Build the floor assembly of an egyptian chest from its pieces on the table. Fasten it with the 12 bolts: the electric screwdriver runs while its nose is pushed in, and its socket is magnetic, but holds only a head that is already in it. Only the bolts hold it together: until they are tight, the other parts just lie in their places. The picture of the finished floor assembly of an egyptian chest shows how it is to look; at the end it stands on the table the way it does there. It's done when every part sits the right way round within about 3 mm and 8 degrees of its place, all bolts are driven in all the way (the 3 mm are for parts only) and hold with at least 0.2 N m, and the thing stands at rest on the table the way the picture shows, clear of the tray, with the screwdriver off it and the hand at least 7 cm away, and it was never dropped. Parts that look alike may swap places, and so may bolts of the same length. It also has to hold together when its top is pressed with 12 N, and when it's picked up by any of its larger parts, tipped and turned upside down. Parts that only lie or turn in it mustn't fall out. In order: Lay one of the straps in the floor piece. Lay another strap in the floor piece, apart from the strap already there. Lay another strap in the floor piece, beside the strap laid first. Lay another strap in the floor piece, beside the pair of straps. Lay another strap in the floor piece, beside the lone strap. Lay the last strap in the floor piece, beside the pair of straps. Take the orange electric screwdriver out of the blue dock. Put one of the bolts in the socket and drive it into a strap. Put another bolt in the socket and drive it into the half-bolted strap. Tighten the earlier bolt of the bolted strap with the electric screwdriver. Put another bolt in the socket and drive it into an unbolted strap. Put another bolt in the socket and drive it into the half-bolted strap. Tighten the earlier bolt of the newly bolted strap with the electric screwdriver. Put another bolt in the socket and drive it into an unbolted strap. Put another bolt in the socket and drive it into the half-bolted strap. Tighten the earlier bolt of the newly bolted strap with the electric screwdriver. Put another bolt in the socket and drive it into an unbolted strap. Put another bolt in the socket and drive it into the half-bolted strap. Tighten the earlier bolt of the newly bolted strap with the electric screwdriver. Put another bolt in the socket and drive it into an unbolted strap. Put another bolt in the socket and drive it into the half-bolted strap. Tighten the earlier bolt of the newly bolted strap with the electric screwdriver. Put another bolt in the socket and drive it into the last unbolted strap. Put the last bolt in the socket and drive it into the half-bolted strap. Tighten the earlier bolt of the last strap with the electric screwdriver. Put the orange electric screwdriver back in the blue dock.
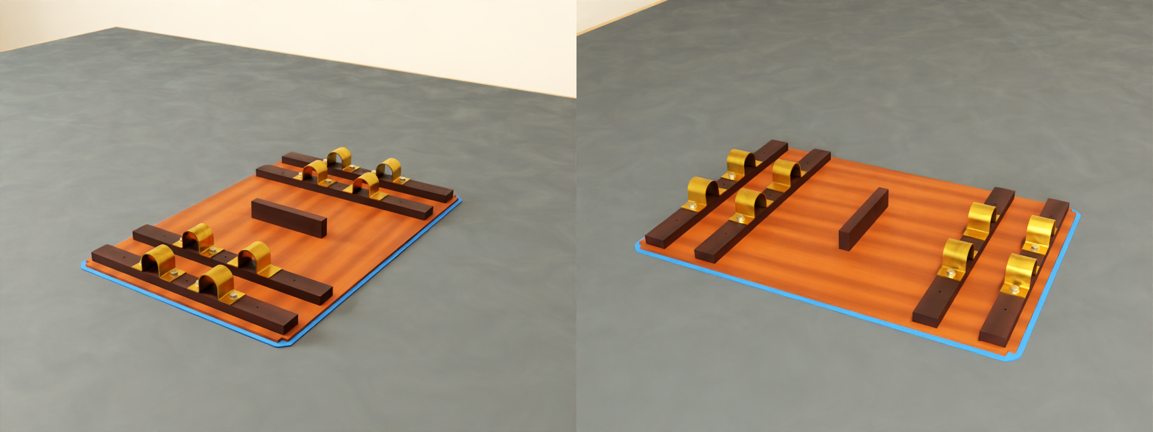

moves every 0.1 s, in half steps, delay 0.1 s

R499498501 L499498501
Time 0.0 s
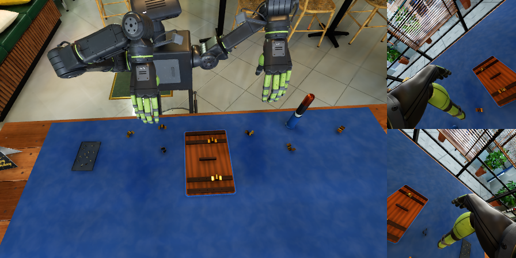C557 R467620349500600500503500400096t515488623i521606624m504606625r487607622l472604602e395601381 L552613361500600500497500600096t515512623i521394624m504394625r487393622l472396602e576600448

hold
hold
L497498500
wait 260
R497498500 L499496501
R497490500 L499488501
R497478500e500478500 L496476501e500478500
R497464503e499462499 L496464501e503464500
R497454503e499452499 L497454500e504454502
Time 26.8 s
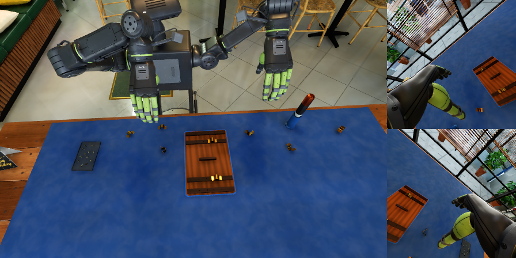C557 R467617349500600500503500400096t515488623i521606624m504606625r487607622l472604602e395597381 L552610362500600500497500600096t515512623i521394624m504394625r487393622l472396602e576596448

R497448500e500448497 L499448501e503448500
R497440500e501440499 L499440501e503442500
R499434501e500432497 L499432501e503434500
R499430501e499426493 L497428500e507426502
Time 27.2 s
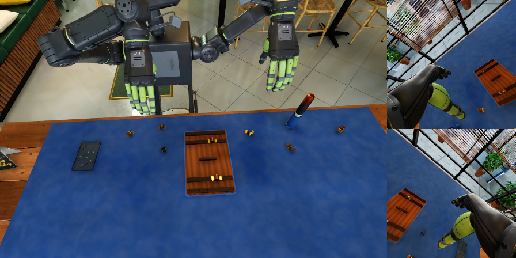C557 R467607349500600500503500400096t515488623i521606624m504606625r487607622l472604602e395589381 L552600361500600500497500600096t515512623i521394624m504394625r487393622l472396602e576588448

R499430501e497422489 L496428501e513422502
R497430503e495420483 L497432503e518420502
R499434501e493420479 L499434501e524420502
R499440501e491422473 L499440501e528422504
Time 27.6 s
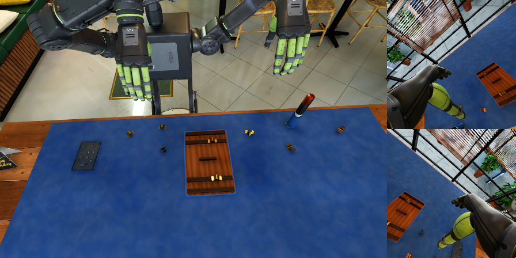C557 R467591349500600500503500400096t515488623i521606624m504606625r487607622l472604602e396576384 L552585361500600500497500600096t515512623i521394624m504394625r487393622l472396602e573574447

R499450501e488428470 L497450500e532428505
R499460501e487434469 L496458501e535434505
R499472501e487446469 L496470501e535446505
R499484501e488462470 L499482501e532462505
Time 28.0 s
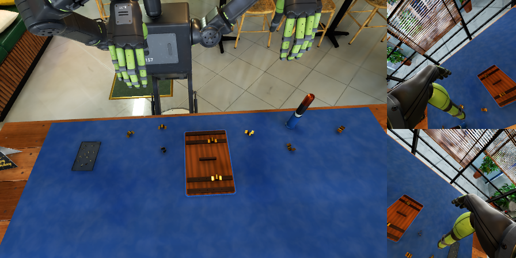C557 R467581349500600500503500400096t515488623i521606624m504606625r487607622l472604602e397565384 L552574361500600500497500600096t515512623i521394624m504394625r487393622l472396602e573564447

Re492476474 L499494501e528476504
hold
hold
hold
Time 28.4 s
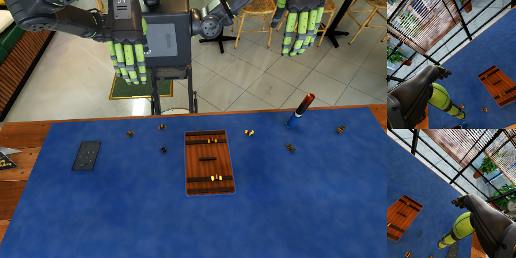C557 R467579348500600500503500400096t515488623i521606624m504606625r487607622l472604602e395560381 L552572361500600500497500600096t515512623i521394624m504394625r487393622l472396602e576559448

hold
hold
hold
hold
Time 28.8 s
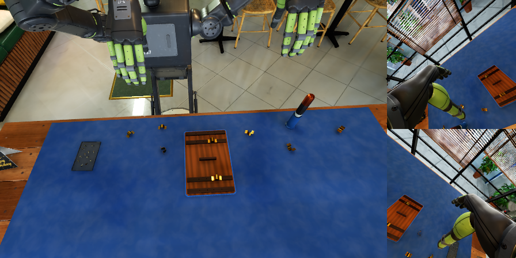C557 R467579349500600500503500400096t515488623i521606624m504606625r487607622l472604602e395561381 L552572361500600500497500600096t515512623i521394624m504394625r487393622l472396602e576560448

B505498500
B516494500
B528490499
B533488499
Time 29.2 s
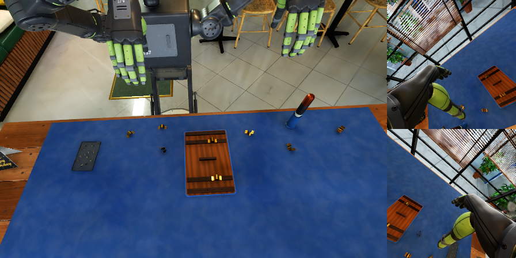C557 R466578346500600499503499400096t515488623i521606624m504606625r487607622l472604602e393561375 L552572359500600499497501600096t515512623i521394624m504394625r487393622l472396602e574559441

B529489499
B517494500
hold
hold
